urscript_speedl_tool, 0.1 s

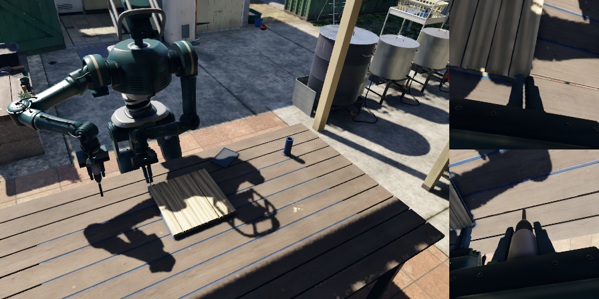R -456 909 970, 0 100 -1, -87 0 -49, 34. L -285 1054 1105, 24 85 -47, -87 -2 -49, 6. Base. Camera 1104, 4 61 79, 100 -6 0

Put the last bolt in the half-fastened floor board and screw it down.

speedl(in_tool([0.000, 0.000, 0.000, 0.00, 0.00, 0.00]), a=5) # right
rq_move(199) # right
speedl(in_tool([-0.020, -0.001, 0.013, -0.15, -0.01, -0.10]), a=5) # left
rq_move(255) # left
set_base([0.000, 0.000, 0.00])
